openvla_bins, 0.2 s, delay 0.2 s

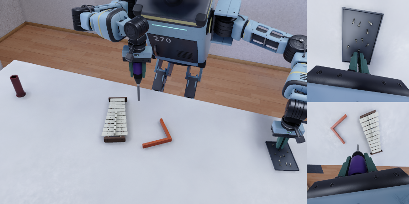R -64 -116 1176, -1 75 67, -100 -5 5, 38. L 536 183 1205, 0 74 67, -99 -9 9, 6. Base. Camera 965, 0 -75 -67

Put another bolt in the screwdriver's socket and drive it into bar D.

128 128 128 128 128 128 3 128 130 130 128 128 128 19 128 128 128
